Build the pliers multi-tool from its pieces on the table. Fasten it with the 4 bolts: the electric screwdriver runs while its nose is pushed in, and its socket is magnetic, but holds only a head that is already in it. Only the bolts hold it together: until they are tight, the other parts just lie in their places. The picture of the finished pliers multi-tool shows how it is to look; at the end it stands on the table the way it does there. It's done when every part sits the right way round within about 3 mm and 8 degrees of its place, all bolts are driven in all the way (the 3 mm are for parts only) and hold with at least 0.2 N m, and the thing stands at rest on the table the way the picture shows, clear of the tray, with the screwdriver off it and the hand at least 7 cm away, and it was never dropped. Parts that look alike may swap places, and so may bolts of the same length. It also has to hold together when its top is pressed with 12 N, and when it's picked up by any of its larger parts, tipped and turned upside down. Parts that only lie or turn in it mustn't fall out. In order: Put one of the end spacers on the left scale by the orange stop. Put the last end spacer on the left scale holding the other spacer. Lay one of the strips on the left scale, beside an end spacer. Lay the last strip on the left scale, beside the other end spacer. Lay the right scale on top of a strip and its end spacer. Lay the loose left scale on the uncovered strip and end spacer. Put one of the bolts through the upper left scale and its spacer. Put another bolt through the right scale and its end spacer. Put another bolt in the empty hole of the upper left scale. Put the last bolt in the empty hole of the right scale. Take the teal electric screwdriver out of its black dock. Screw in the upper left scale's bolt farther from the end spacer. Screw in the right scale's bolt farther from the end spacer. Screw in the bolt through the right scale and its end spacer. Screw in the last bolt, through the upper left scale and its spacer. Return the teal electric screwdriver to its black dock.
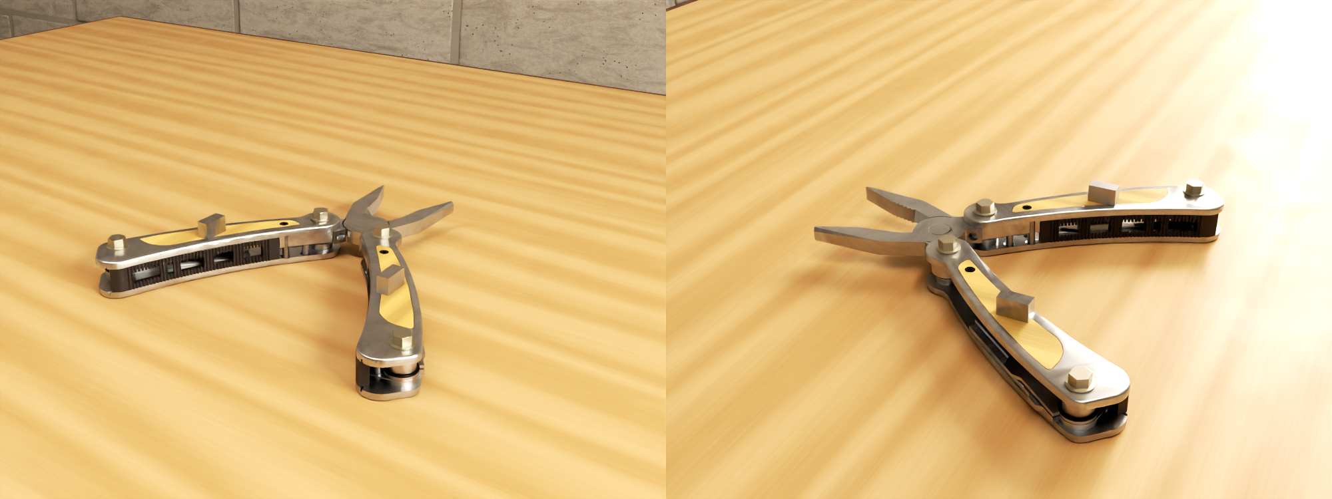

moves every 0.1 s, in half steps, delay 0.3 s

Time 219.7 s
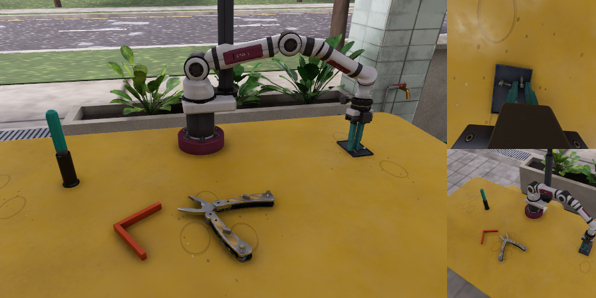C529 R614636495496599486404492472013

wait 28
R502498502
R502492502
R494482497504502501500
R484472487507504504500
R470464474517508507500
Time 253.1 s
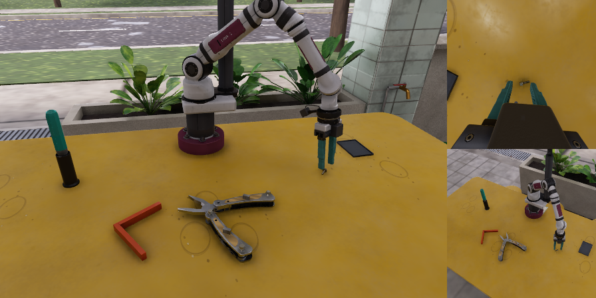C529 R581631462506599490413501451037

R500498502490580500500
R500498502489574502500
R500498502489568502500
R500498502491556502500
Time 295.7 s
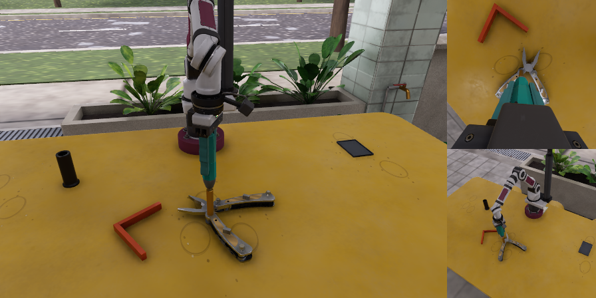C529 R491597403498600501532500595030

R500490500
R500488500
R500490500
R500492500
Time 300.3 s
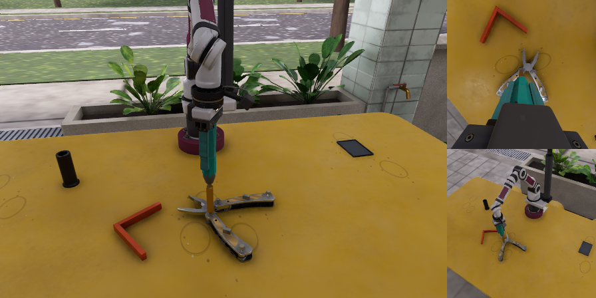C529 R491594403498600501532500595030

R511468529500512500500
R512480535498516498500
R511494537500516498500
R510508531500514498500
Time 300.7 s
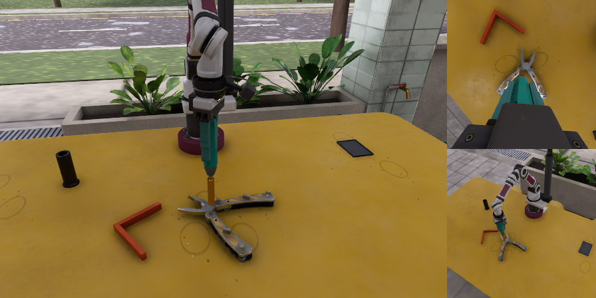C529 R492588406498600501536500593030

R510516524500510500500
R505516515500506500500
R502512509
hold
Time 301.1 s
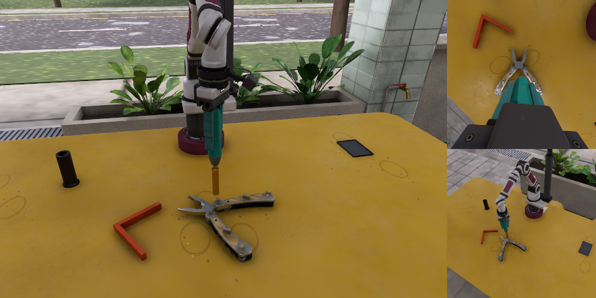C529 R494588413499600500546500589030

R500500502
hold
R500498500
hold
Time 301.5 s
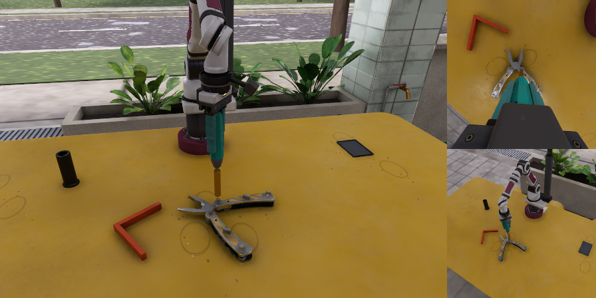C529 R495591415499600500547500588030

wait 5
R500498500500502500500
hold
hold
hold
hold
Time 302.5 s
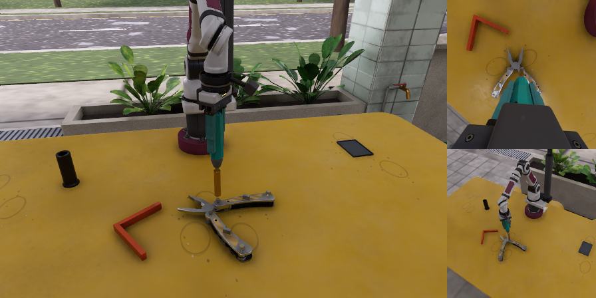C529 R495591415499600500548500588030

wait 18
R500500500
R502504500
R502508500
R502512502
R500510502
R500508500
R500506500
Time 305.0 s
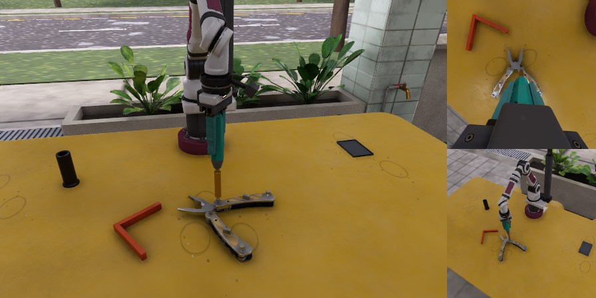C529 R495592415499600501548500588030

hold
R500500500
hold
hold
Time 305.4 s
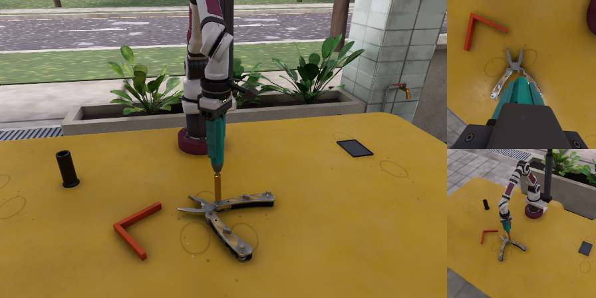C529 R495594415499600501548500588030

hold
hold
R500500500
R500506500
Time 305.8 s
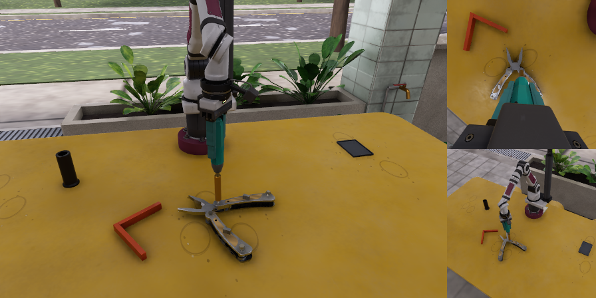C529 R495594415499600500548500588030

R500510500
R500510500
R500512500
hold
hold
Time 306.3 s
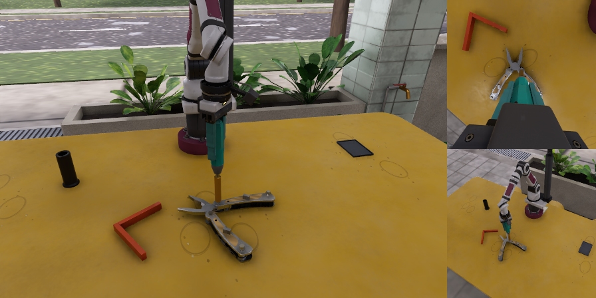C529 R495596415499600501548500588030

hold
R500508500
R500510500
hold
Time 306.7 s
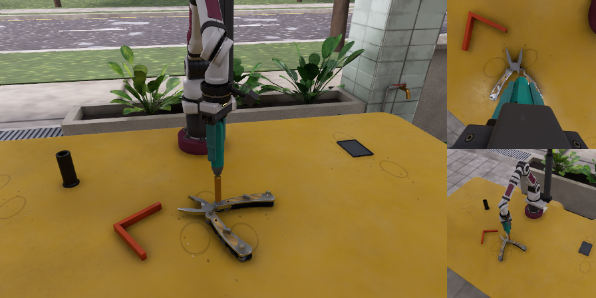C529 R495596415499600501548500588030

hold
R500508500
R500508500
R500510500
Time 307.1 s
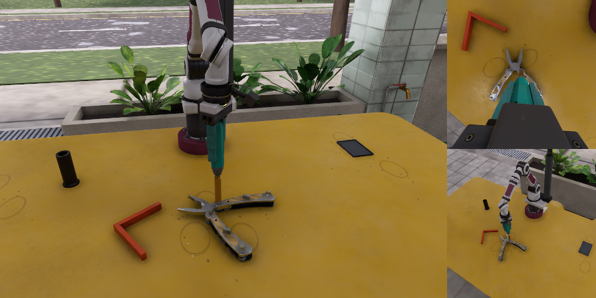C529 R495597415499600501548500588030

hold
hold
hold
hold
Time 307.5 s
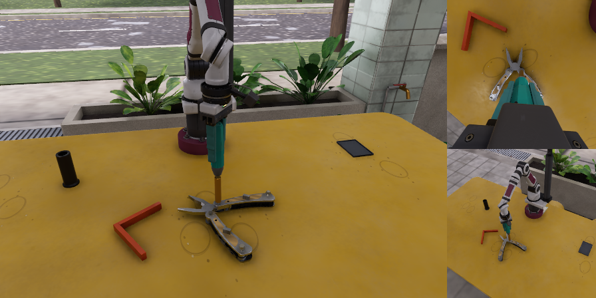C529 R495597415498600501548500588030

hold
R500508500
R500510500
hold
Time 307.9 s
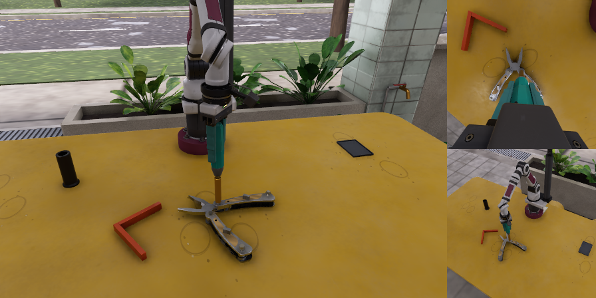C529 R495597415498600501548500588030

hold
hold
hold
hold
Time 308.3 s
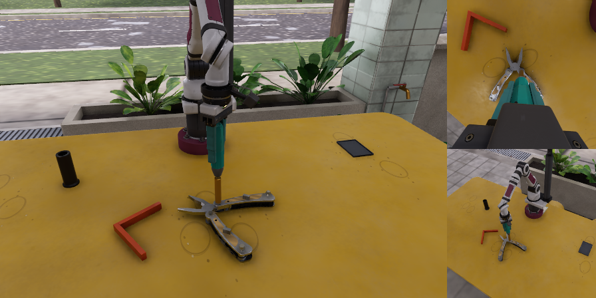C529 R495597415498600501548500588030

R500508500
hold
R500508500
hold
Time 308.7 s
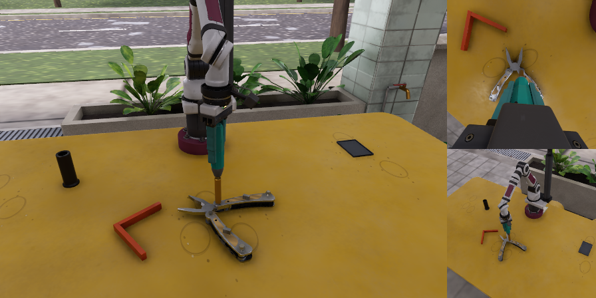C529 R495598415498600501548500588030

R500510500
hold
hold
hold
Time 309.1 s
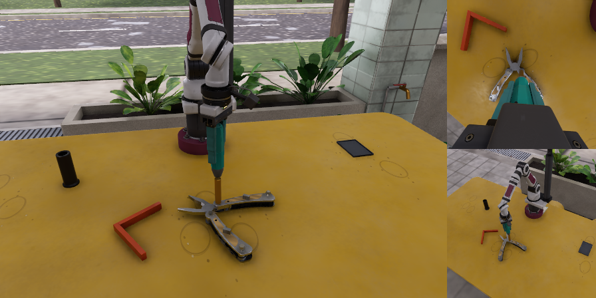C529 R495598415498600501548500588030

hold
hold
hold
hold
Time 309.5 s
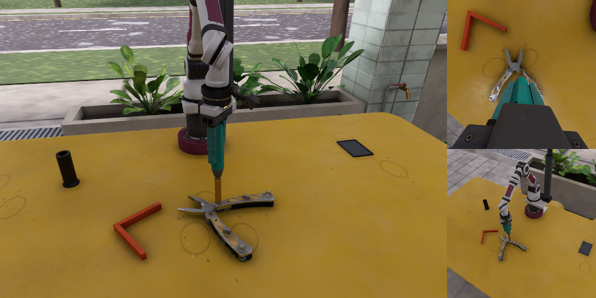C529 R495598415498600501548500588030

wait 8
R500508500
R500500500
R500492500
R500492500
R500494500
R500490500
R502488500
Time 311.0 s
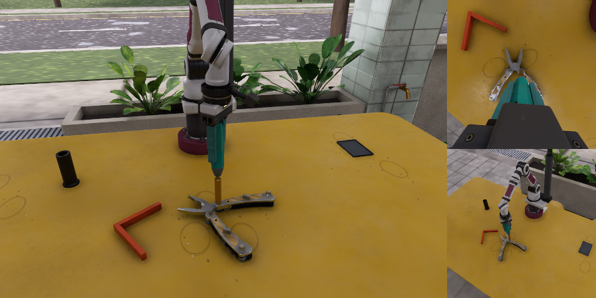C529 R495597415498600501548500588030

R502490500
R500492500
R500494500
R500496500
